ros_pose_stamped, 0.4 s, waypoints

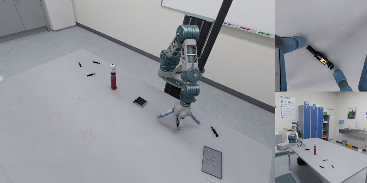R 468 256 19, 0 1 -100, 87 50 1, 84, tips 0 -51 157, 124 0 138, 0 51 158, -124 0 138. Base. Camera 1121 371 785, -61 -42 -67, -61 79 7
pose: {position: {x: 0.4676, y: 0.2557, z: 0.0189}, orientation: {x: -0.499, y: -0.866, z: -0.005, w: 0.001}}
gripper: {position: 0.0835}
thumb: {thumb_x: 0.0000, thumb_y: -0.0512, thumb_z: 0.1574}
index: {index_x: 0.1238, index_y: 0.0000, index_z: 0.1383}
middle: {middle_x: 0.0000, middle_y: 0.0513, middle_z: 0.1575}
ring: {ring_x: -0.1240, ring_y: 0.0000, ring_z: 0.1381}
base: {forward: 0.0000, left: 0.0000, turn_left: 0.000}

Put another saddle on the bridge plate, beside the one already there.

pose: {position: {x: 0.4676, y: 0.2559, z: 0.0164}, orientation: {x: -0.499, y: -0.867, z: -0.005, w: 0.001}}
gripper: {position: 0.0730}
thumb: {thumb_x: 0.0000, thumb_y: -0.0431, thumb_z: 0.1573}
index: {index_x: 0.1236, index_y: 0.0000, index_z: 0.1382}
middle: {middle_x: 0.0000, middle_y: 0.0433, middle_z: 0.1575}
ring: {ring_x: -0.1236, ring_y: 0.0000, ring_z: 0.1386}
